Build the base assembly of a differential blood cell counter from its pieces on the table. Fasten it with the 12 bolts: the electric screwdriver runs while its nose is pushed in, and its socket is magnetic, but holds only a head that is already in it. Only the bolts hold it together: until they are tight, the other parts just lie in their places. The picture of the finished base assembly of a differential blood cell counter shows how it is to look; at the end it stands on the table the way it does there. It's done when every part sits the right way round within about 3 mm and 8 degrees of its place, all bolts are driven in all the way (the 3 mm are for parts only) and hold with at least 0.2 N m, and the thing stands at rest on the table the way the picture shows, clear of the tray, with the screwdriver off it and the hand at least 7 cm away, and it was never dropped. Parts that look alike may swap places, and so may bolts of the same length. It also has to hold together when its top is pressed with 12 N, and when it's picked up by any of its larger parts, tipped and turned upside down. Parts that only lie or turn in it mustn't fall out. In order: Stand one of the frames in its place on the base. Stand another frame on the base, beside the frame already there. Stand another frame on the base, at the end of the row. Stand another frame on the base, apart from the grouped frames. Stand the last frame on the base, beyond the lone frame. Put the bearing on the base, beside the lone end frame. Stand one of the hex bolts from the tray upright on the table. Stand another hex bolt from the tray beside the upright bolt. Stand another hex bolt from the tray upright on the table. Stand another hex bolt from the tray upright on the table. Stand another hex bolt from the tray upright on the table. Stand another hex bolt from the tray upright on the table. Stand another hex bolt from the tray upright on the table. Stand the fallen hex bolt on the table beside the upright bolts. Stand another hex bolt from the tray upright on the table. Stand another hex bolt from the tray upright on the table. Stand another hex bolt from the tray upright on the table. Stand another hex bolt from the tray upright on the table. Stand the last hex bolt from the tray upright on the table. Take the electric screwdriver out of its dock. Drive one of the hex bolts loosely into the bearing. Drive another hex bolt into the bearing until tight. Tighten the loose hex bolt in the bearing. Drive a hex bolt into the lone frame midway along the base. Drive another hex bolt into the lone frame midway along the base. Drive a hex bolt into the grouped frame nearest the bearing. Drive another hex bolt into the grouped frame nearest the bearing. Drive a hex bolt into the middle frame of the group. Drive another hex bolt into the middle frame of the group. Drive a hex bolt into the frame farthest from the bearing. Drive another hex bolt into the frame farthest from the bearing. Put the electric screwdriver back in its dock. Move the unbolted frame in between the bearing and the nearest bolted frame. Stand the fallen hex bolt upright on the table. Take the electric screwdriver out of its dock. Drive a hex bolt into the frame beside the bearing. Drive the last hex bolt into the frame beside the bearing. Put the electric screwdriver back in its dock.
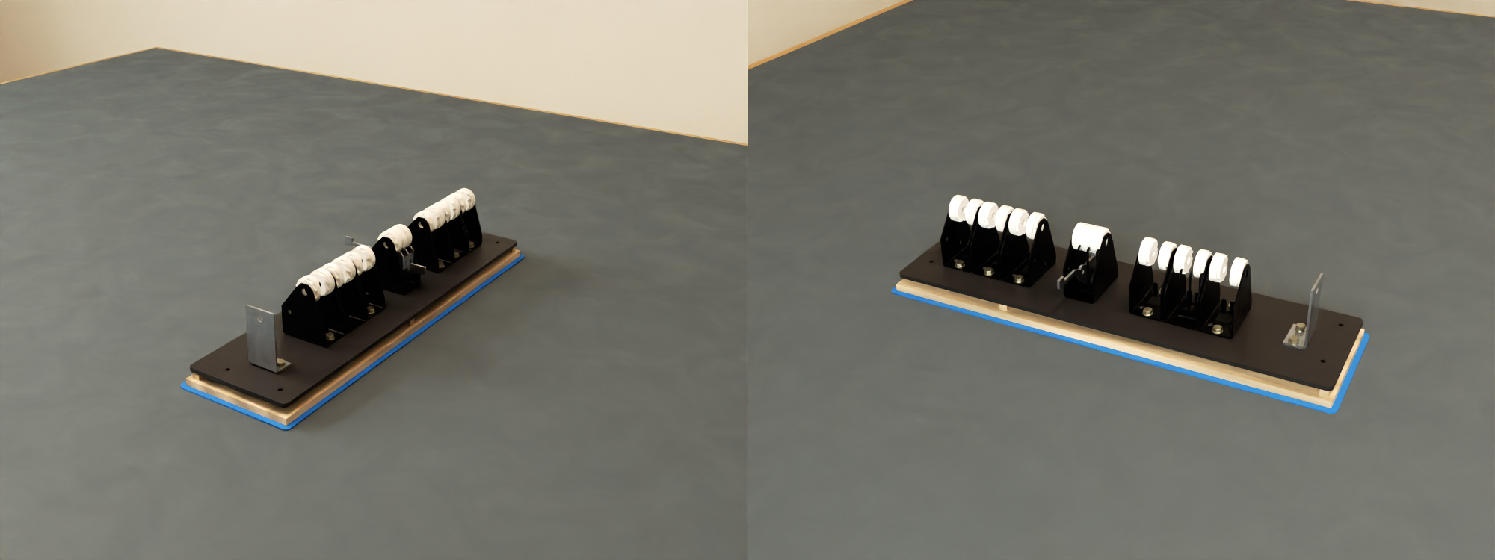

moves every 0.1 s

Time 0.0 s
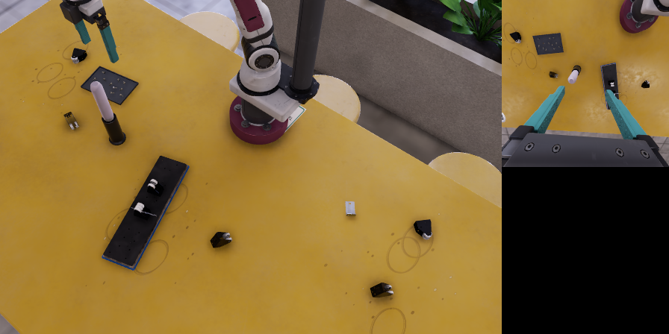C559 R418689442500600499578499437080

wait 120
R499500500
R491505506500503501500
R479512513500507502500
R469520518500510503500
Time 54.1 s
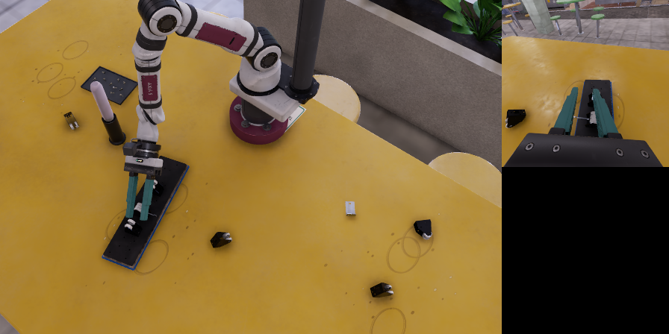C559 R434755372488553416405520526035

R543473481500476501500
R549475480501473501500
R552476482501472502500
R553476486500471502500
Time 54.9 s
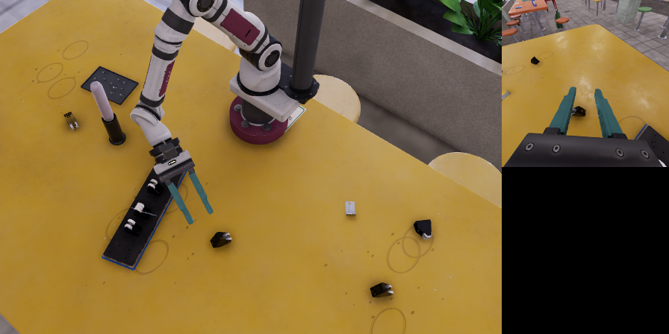C559 R476736363547556432414514452036

R551480512500469500500
R549482516500468500500
R545483520500468500500
R541482523500468500500
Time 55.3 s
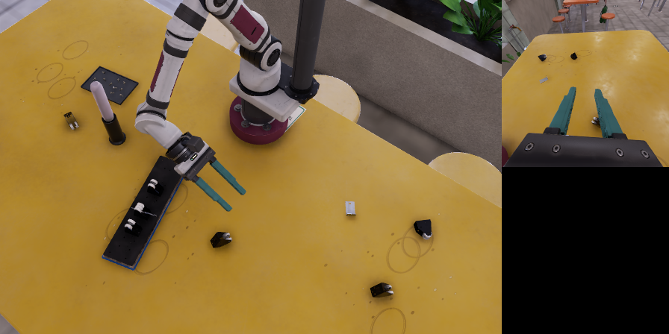C559 R495729371570558458441513420036

R537483526500469500500
R533484530500469500500
R529486533500469499500
R525487534501468499500
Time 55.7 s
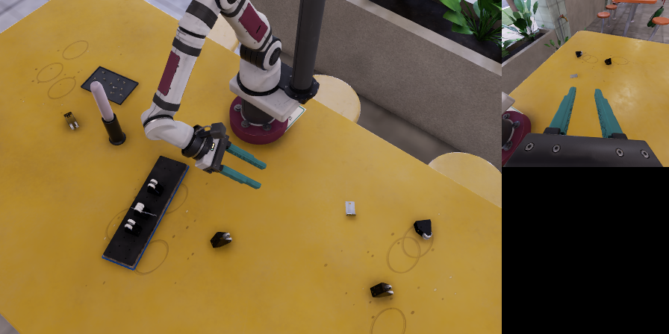C559 R508722383581559490479513403036

R521488534501468499500
R516488535500469499500
R511489536500469499500
R506492537501469499500
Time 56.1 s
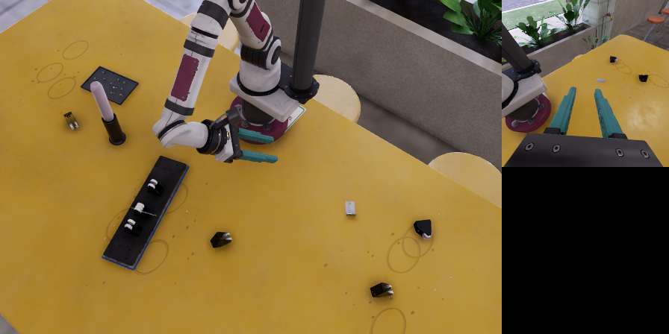C559 R514718397577559524521513403036

R502494536501469499500
R497496534501468498500
R493497532501468499500
R489498529501469499500
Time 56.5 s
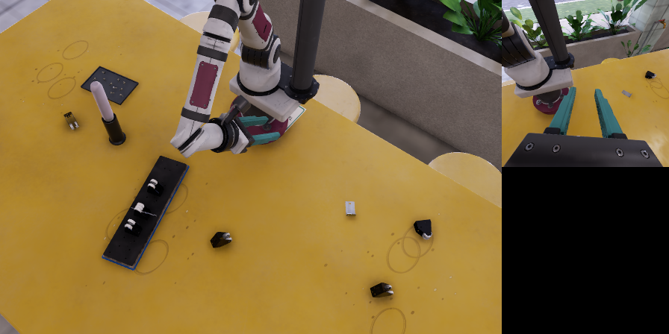C559 R512716411560558554559513421036

R486499528502469499500
R482500526502469499500
R480502523502469499500
R478504519501469499500
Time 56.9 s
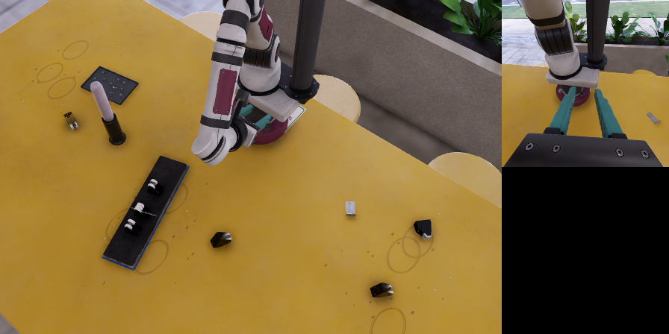C559 R505717421533557575587513452036

R477506515501469499500
R475507510502469499500
R473508505502469499500
R473509501502470499500
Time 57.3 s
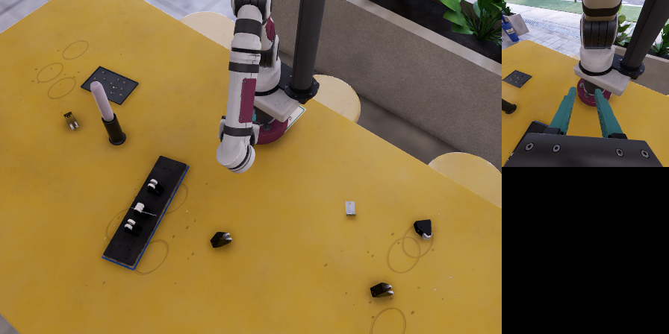C559 R494720425499555584599512493036

R473510498501470500500
R473512493501470500500
R473514488501470500500
R474516485502470500500
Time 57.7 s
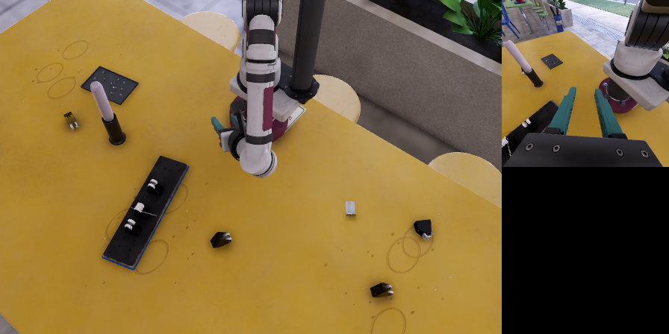C559 R483725421465553577593511535036

R476517481502470500500
R480519477501470499500
R483520473501469499500
R486521471501469500500
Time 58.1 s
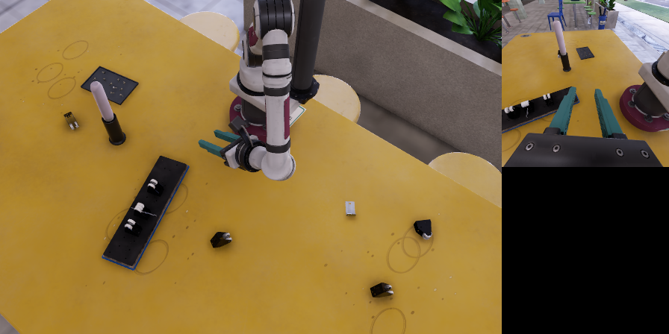C559 R475733412436551558570508571036

R490522470501470500500
R494524467501470500500
R499525465501470500500
R503526463502470500500
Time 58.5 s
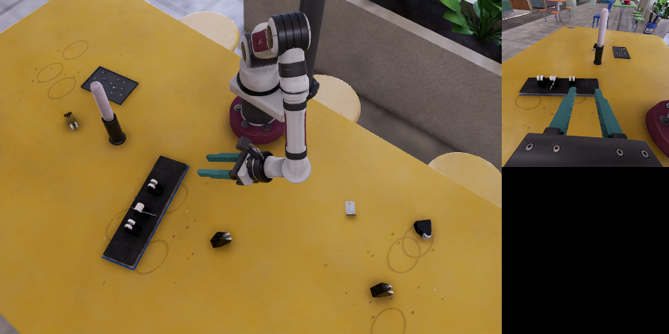C559 R473743398417549528535506594036

R507527462502469499500
R511528462501469499500
R516530462501470500500
R521532463501470500500
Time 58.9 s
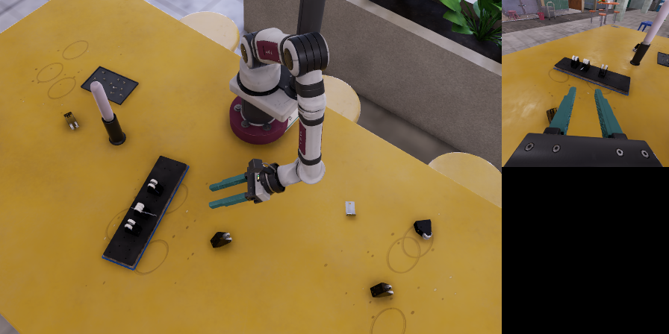C559 R478754382412547493493503600036

R525534464502470500500
R526534468502473500500
R522531473501478499500
R513522483500485499500
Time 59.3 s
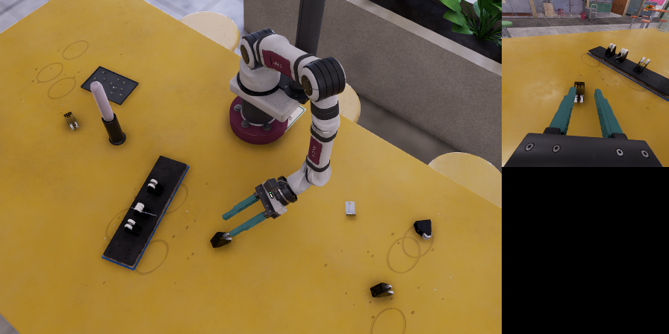C559 R487767370419547465460500591036

R505513491500492499500
hold
hold
hold
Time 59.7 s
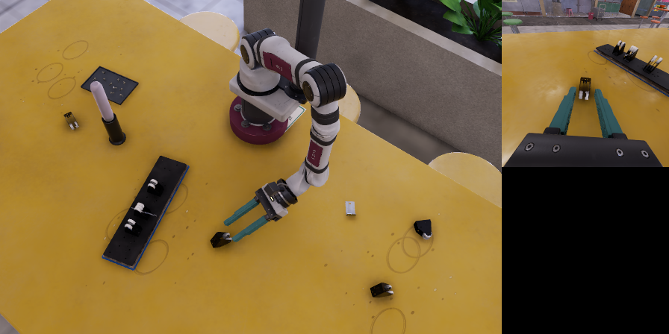C559 R488769369421547461456500590036

hold
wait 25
R498504498500501500500
R496509496500503500500
R494511496
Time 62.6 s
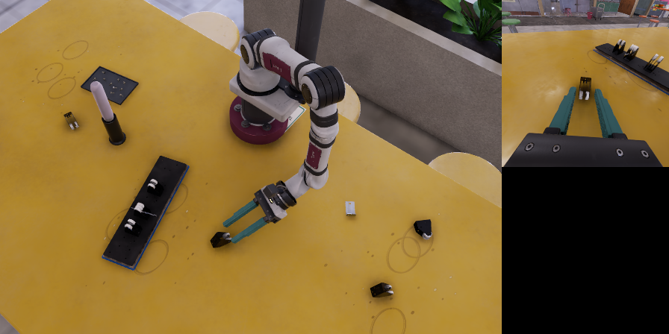C559 R487771368420547463458500591036

R493509496
R493507496
R493505497
R495503498
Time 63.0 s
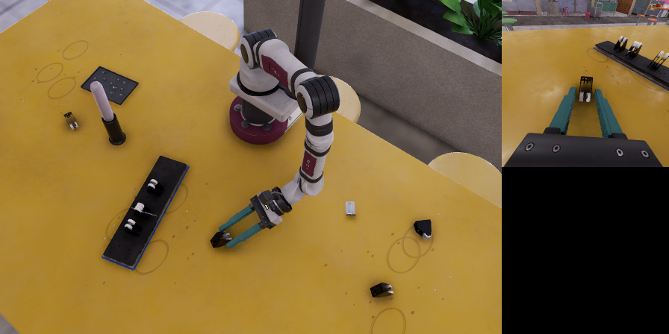C559 R484774366420547463458500591036

hold
hold
R500500500500500500464
hold
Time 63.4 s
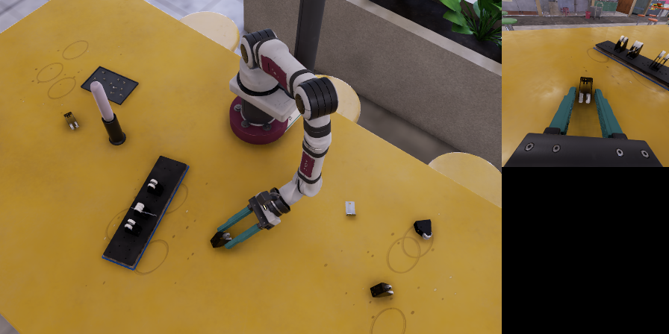C559 R483774366420547463458500591032

hold
hold
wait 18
R500495501
R500488501499501499500
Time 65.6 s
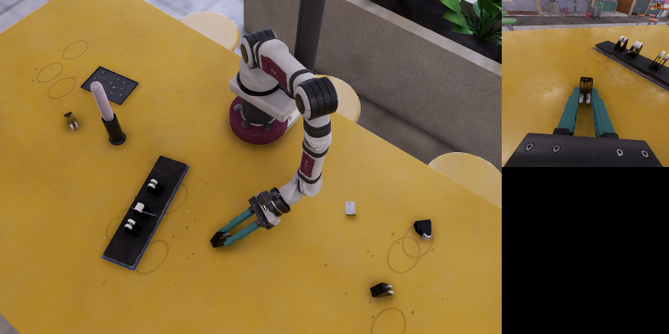C559 R483774366420548463458500591022

R499484498494504498500
R498486495488509496500
R497489492483512494500
R497493491479514492500
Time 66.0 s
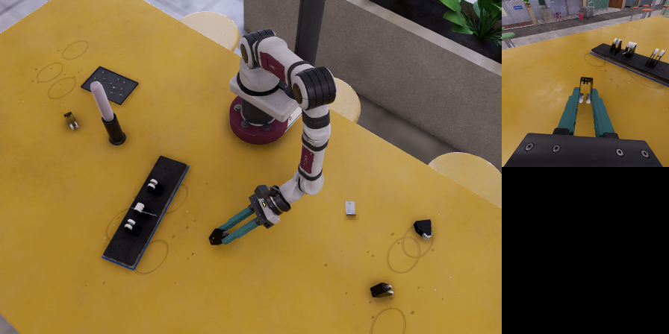C559 R482768365419547465468516594022

R496495490477515491500
R496496490477516491500
R496496490477516492500
R496496491476516492500
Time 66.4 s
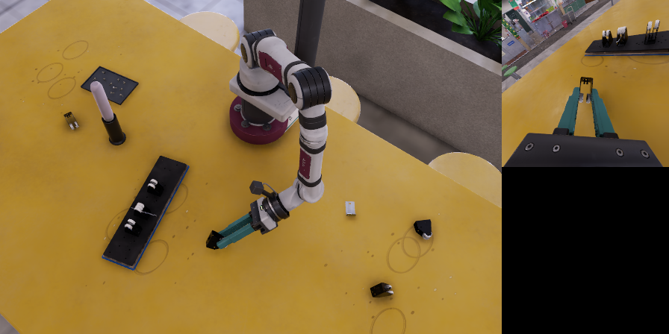C559 R481766361417546468493548587022

R496496491476515492500
R496496492476515492500
R497497492477515492500
R496498491477516492500
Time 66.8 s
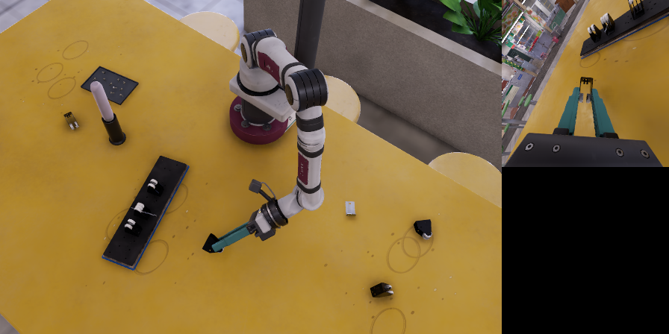C559 R479765357416545470517574565022

R496498491476516492500
R496498491476515493500
R496498492476515493500
R496498492476515493500
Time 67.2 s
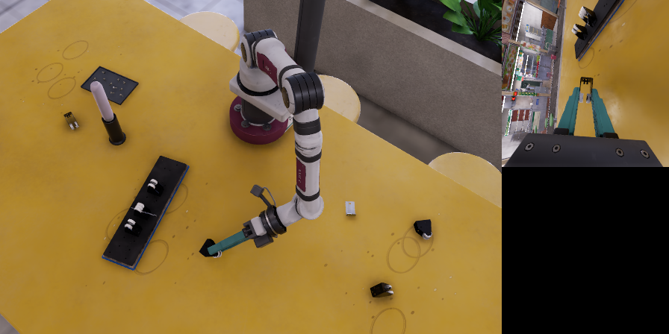C559 R478764354415545474537588530022

R495499491476515493500
R495499492477515493500
R495499493476516493500
R495500493476516494500
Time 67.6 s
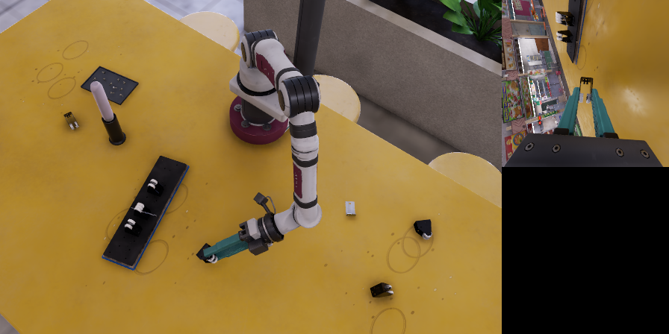C559 R475764350414545478548587490022

R495501493476516494500
R495501493476515494500
R495501493476515494500
R495501493476515494500
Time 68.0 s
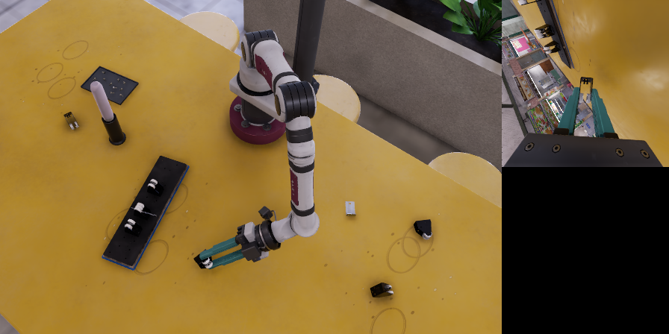C559 R473764347413546481548573451022

R495500493476516494500
R495500494476516495500
R495501493476516495500
R495502493476515495500
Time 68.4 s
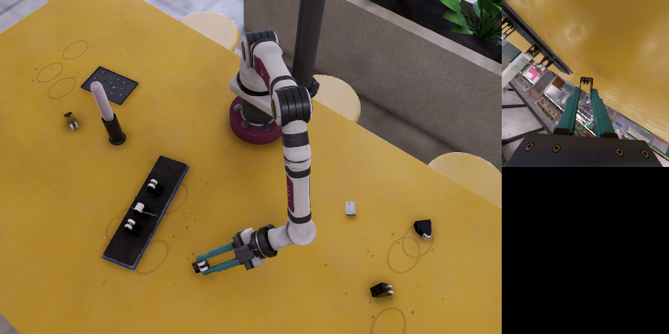C559 R471764345413547486538547420022

R495502493476515495500
R495502493476516496500
R496504494477515496500
R497506495479513496500
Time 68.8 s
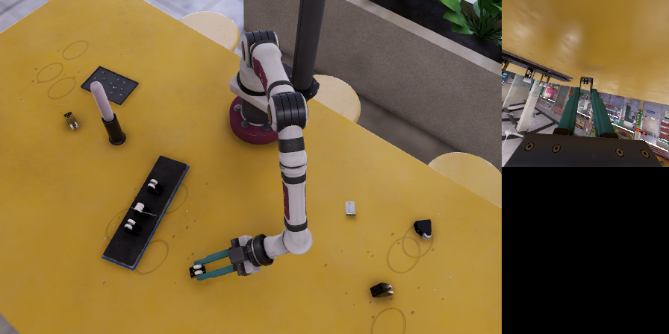C559 R469765342413548489520514403022

R497509496485509497500
R498512498492505499500
R499511499
R500508499
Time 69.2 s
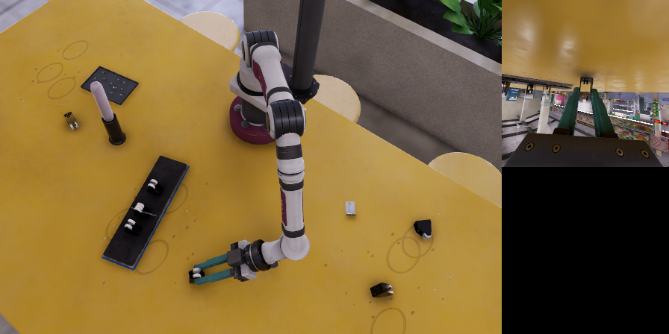C559 R468770341413548490511500401022

R499504499500500499500
hold
R500500500
hold
hold
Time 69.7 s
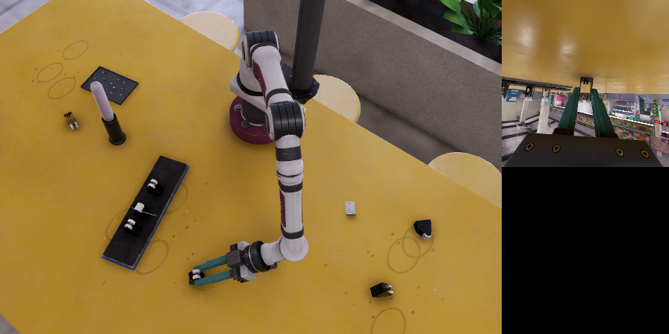C559 R468771341413549490511500401022

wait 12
R500500500500500500514
hold
hold
hold
hold
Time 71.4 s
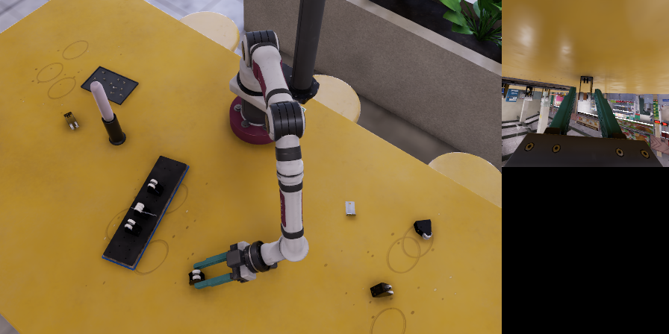C559 R468771341413549490511500401036

hold
R503496500
R507490501
R510482502500501500500
R509474503499504499500
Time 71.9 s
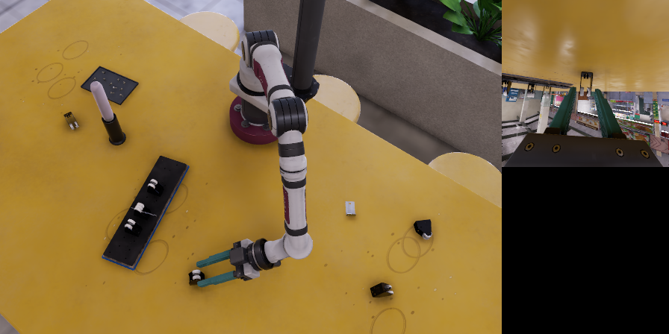C559 R470767341413549490511500401036

R504469506497508496500
R498468512495514492500
R493473516494519489500
R491483518492522487500
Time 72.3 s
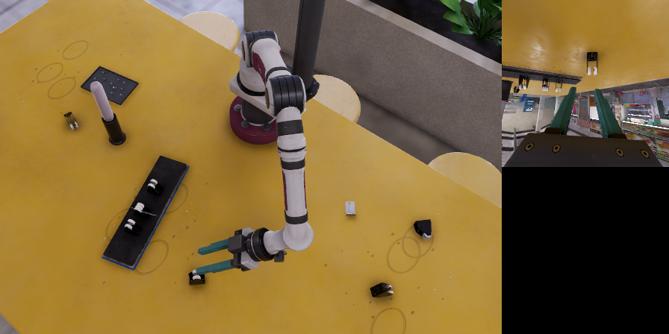C559 R471755346418557502493493400036

R492493517491523486494
R494499515491524486500
R497503512491524486500
R499505508490524486500
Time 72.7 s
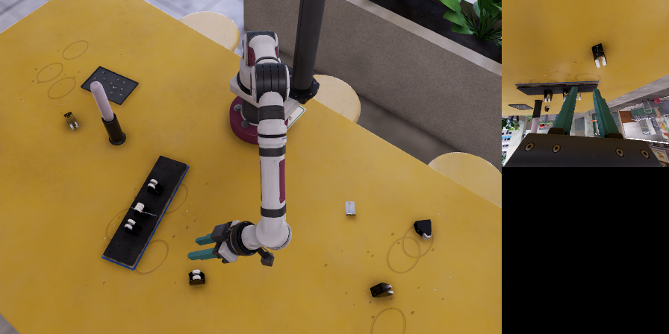C559 R468754352435574518459485410030

R500507505489523486500
R502508502489523487500
R503508499489523487500
R503508495488523487500
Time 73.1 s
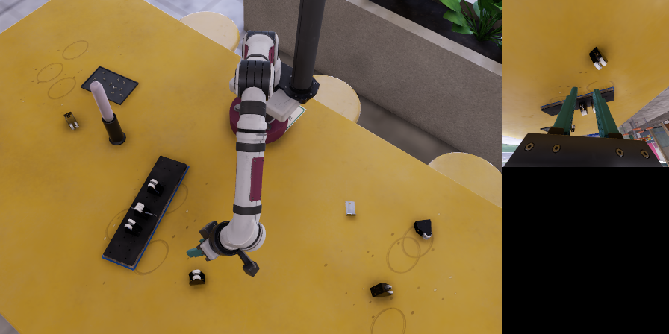C559 R469757353457587523429483431030

R503507492487523487500
R503505489487522487500
R503504486487522486500
R501503484487522487500
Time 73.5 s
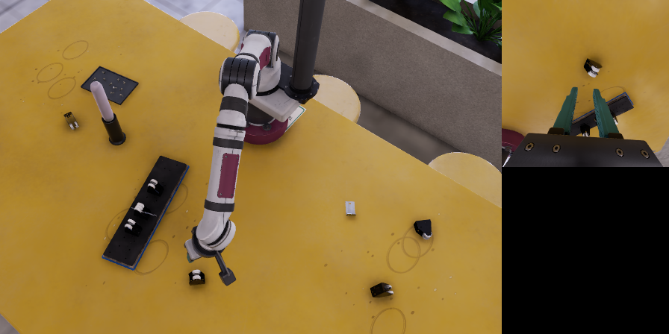C559 R470759349481597517409489460030

R499503483487521488500
R498503483488519489500
R498504487491514492500
R499505492494507495500
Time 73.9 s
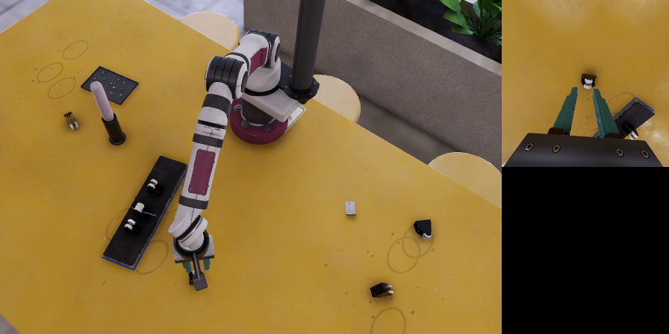C559 R470761343498600504401499486030

R500504497497503498500
hold
hold
hold
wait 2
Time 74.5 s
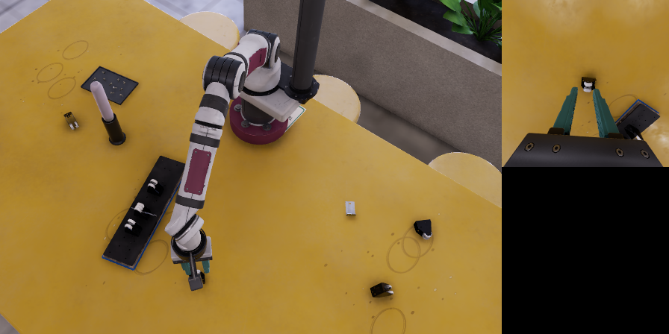C559 R470762342500600502401500489030

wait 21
R500501499
R498505499
R496511498499499500500
R496513498
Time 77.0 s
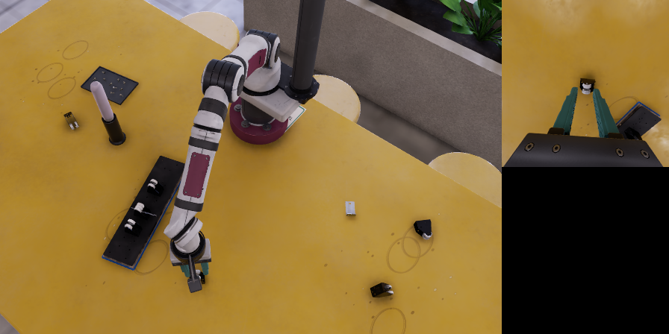C559 R469765341500600501401500488030

R498512499
R499511499
R499510499
R499506499
